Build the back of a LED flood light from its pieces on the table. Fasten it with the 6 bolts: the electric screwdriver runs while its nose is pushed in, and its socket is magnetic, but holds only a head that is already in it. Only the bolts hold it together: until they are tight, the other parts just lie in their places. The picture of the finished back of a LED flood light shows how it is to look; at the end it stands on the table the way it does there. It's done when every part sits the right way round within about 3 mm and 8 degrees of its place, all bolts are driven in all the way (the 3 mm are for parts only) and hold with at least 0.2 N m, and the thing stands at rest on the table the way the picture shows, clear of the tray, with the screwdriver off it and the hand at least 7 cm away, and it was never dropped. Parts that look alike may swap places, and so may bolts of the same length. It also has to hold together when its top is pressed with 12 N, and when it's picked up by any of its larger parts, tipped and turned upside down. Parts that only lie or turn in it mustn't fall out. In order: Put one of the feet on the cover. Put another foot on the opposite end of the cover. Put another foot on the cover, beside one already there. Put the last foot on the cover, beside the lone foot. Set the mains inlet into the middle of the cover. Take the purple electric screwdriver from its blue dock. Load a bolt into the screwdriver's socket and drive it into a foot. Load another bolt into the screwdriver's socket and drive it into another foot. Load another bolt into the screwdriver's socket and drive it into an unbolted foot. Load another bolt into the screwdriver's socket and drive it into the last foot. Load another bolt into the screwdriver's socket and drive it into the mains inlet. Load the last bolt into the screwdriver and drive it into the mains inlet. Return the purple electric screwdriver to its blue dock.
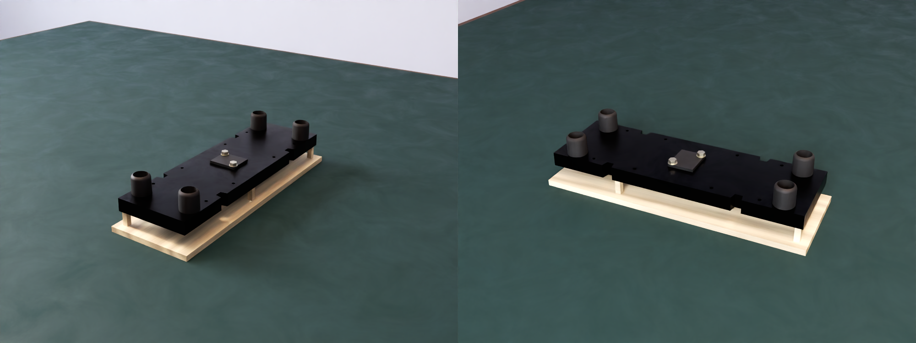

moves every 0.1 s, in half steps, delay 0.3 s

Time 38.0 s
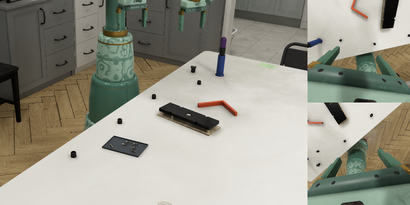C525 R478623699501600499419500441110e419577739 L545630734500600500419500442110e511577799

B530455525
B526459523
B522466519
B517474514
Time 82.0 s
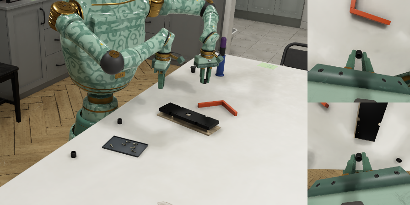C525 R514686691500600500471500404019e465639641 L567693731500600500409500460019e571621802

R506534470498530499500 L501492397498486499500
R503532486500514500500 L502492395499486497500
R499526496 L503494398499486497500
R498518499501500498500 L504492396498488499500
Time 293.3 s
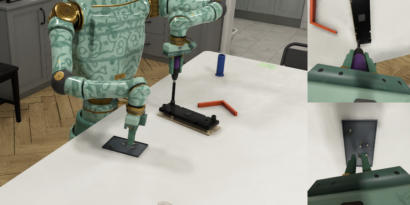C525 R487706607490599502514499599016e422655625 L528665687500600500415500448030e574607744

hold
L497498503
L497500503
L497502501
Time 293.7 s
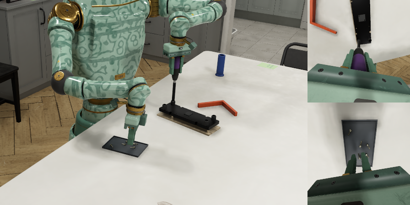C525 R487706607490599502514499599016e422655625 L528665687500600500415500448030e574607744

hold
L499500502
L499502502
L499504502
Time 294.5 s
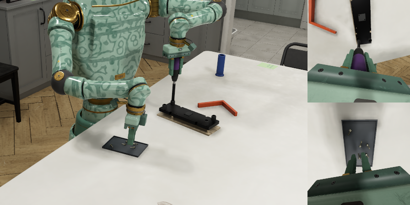C525 R487706607490599502514499599016e422655625 L528667687500600500415500448030e574608744

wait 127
L499500502
L499504502
L499506502
L500508500
hold
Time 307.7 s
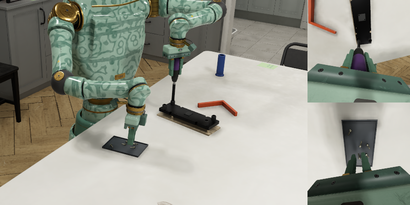C525 R487706607490599502514499599016e422655625 L528667687500600500415500448030e574609744

L499506502
L499506502
L499508502
hold
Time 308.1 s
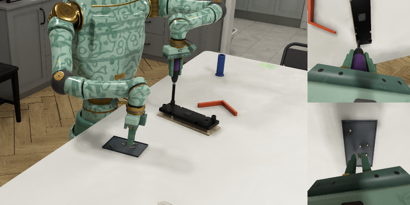C525 R487706607490599502514499599016e422655625 L528668687500600500415500448030e574609744

hold
L500506500
L500508500
hold
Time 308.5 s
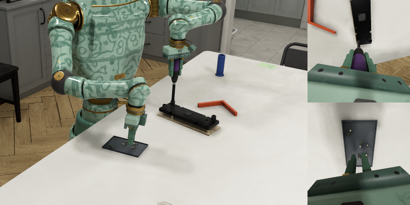C525 R487706607490599502514499599016e422655625 L528668687500600500415500448030e574609744

hold
L499508502
hold
hold
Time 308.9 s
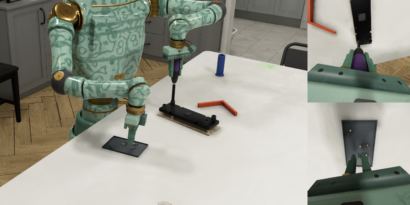C525 R487706607490599502514499599016e422655625 L528668687500600501415500448030e574609744

hold
hold
hold
hold
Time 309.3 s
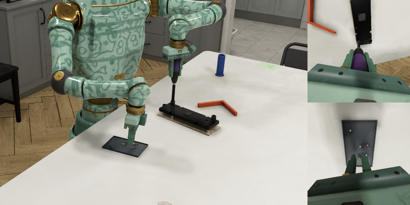C525 R487706607490599502514499599016e422655625 L528668687500600500415500448030e574610744

hold
hold
R500500500500500500497 L500506500
R500504500500500500507 L500508500
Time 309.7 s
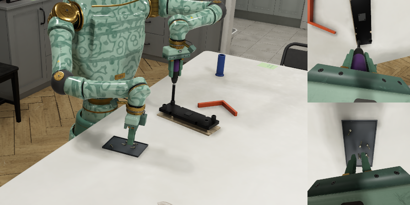C525 R487706607490599502514499599016e422655625 L528669687500600500415500448030e574610744

R500508500500500500490
R500514500500500500496
R501518498
R500518500 L499508502
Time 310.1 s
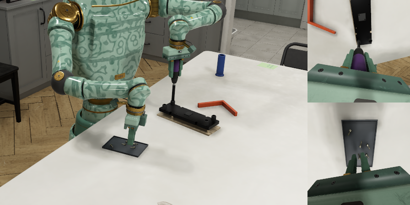C525 R487706607490599502514499599013e422655625 L528669687500600501415500448030e574610744

R500512500
R500508500
L500508500
R500502500
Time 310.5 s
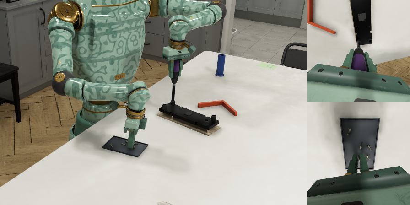C525 R487710607490599502514499599009e423657626 L528669687500600500415500448030e574610744

R500502500
hold
R500502500 L499508502
hold
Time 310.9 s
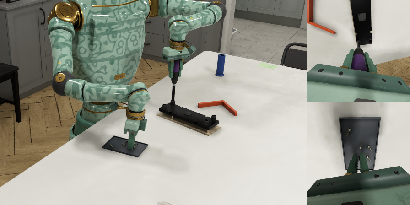C525 R487711607490599502514499599009e423657626 L528669687500600501415500448030e574610744

hold
R500500500500500500491 L500508500
hold
hold
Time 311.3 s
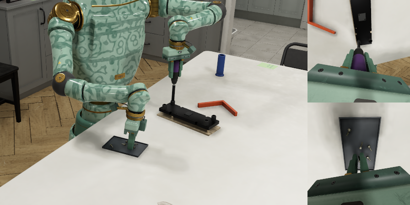C525 R487711607490599502514499599009e423657626 L528669687500600500415500448030e574610744

hold
hold
hold
hold
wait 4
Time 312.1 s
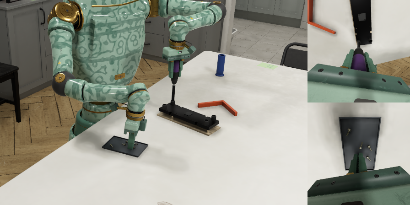C525 R487711607490599502514499599003e423657626 L528669687500600500415500448030e574610744

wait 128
R500496500
R500488500
R503476503500508500500 L499510502
R507468511503522499500
R513470519503538497500
R520480528506556496500 L500508500
R524490536508570496500
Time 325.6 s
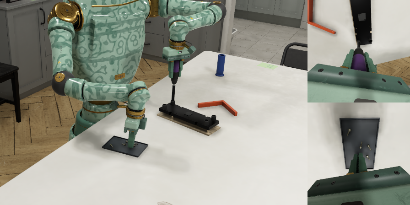C525 R487709607490599502516499599003e422656626 L528669687500600500415500448030e574610744

R528492537509576499500 L500510500
R528494537509578499500
R525494538511576499500 L499508502
R525494538512576502500
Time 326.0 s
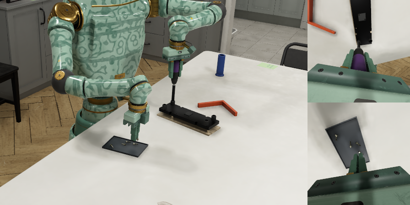C525 R491704612494599509551495586003e423654624 L528669687500600501415500448030e574610744

R526492536513576505500
R525494538515576505500e507504504
R525494538515576505500
R525494538516576508500 L500510500
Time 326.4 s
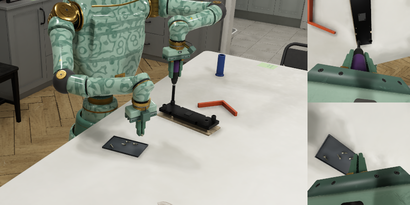C525 R497703619501599517589491545003e424654624 L528669687500600500415500448030e574610744

R526492536518574510500
R526492536520574511500
R526492536521574513500
R525492538523574514500 L499508502
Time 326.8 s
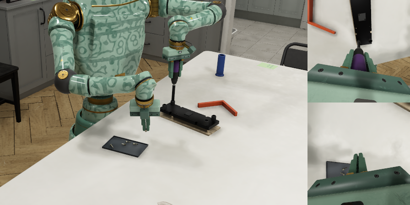C525 R502702626508596525599494491003e425654625 L528669687500600500415500448030e574610744

R526492536522572516500
R525494538524572517500
R525492538525572519500
R525492538527572520500e508508507
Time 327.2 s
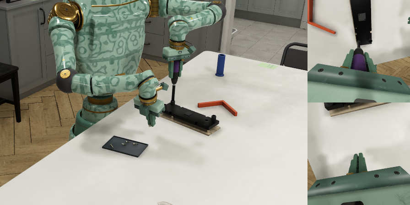C525 R507700634515593533581508441003e427653625 L528669687500600500415500448030e574610744

R526492536526570522500
R525494538528568522500 L500510500
R526492536528566522500
R526492536530566525500
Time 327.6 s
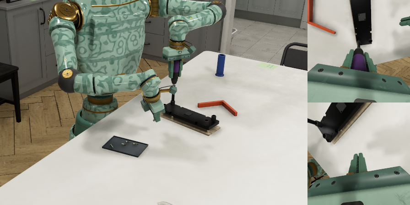C525 R512699641521589539539529413003e429654625 L528669687500600500415500448030e574610744

R526490536531566527500 L499508502
R526492536533566528500
R526492536535564529500
R526492536534562531500
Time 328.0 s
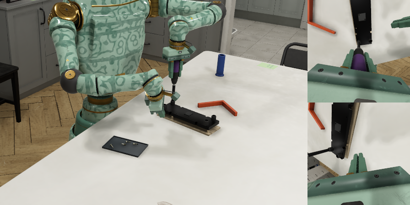C525 R517698649527585546488550414003e431654626 L528669687500600500415500448030e574610744

R526490536536562531500
R525490538536560531500
R523490537537558534500
R524490536538558536500
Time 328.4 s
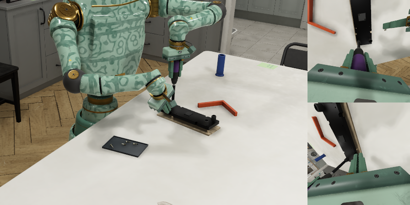C525 R522696657531580552442559444003e433654627 L528669687500600500415500448030e574610744

R526492536540556537500 L500510500
R526492536540554537500
R524492536540554539500
R524494536538550538500e513510513 L499508502
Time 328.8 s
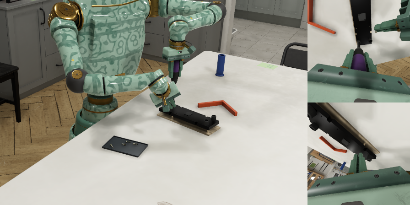C525 R526694665535574557416552484003e436655628 L528669687500600500415500448030e574610744

R523500533537544534500
R520512528529534527500
R518526523518522517500
R513536519508510507500
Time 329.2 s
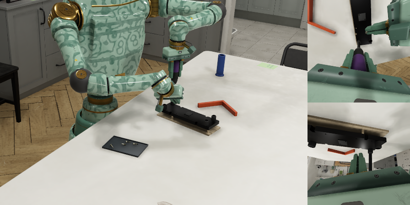C525 R532692674539567563409520536003e439655630 L528669687500600500415500448030e574610744

R506536513503504503500
R502526507
R501516503
R502508501
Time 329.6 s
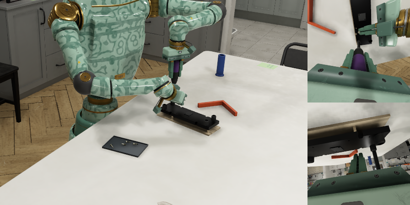C525 R536696679542562566415501553003e441659634 L528669687500600500415500448030e574610744

R500506500
R500504500
R500504500
L500510500
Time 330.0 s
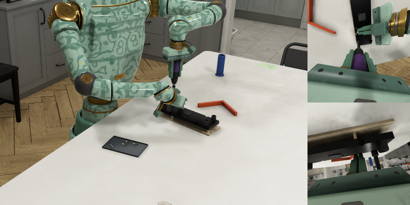C525 R536700680542562566415500553003e442661636 L528669687500600500415500448030e574610744

hold
hold
hold
hold
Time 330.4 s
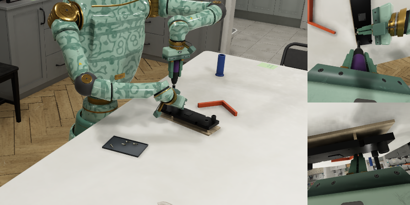C525 R536701680542562566415500553003e442661636 L528669687500600500415500448030e574610744

L499508502
hold
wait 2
L500510500
hold
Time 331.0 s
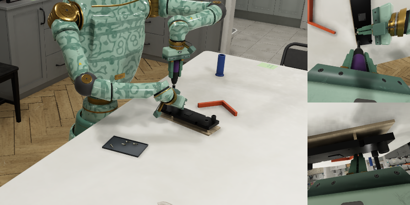C525 R536701680542562566415500553003e442661636 L528669687500600500415500448030e574610744

hold
hold
hold
hold
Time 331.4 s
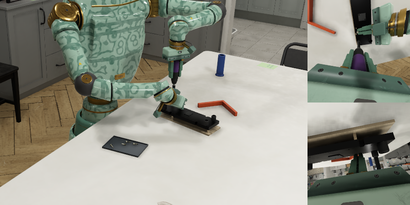C525 R536701680542562566415500553003e442661636 L528669687500600500415500448030e574610744

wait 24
L500508500
L500502500
L499492502
L499472502
L499448502
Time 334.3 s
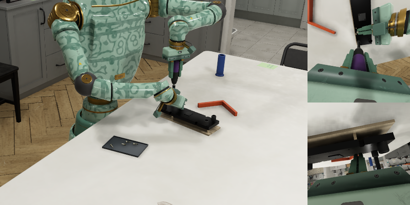C525 R536701680542562566415500553003e442661636 L528669687500600500415500448030e574610744

L500418500
R499500497 L504412495
R501494498 L510422482
R501482498503504497500 L519440469
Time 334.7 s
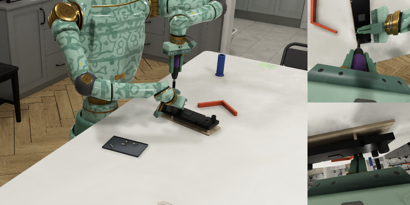C525 R536701680542562566415500553003e442661636 L528662687500600500415500448030e574606744

R504468499508508490500 L526460454e490490480
R503462497516514484500 L529478453
R502464494524520481500 L524490462
R498470495527524476500 L515496475
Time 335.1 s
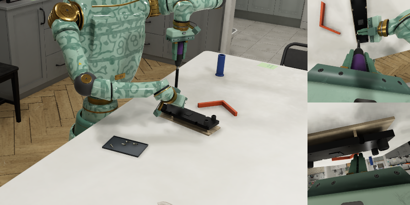C525 R537698680544561566416501555003e441660636 L531647683500600501415500448030e572595744

R493474496530524474500
R489478496529520478500
R491486497521514482500 L499498502
R494492500515510488500
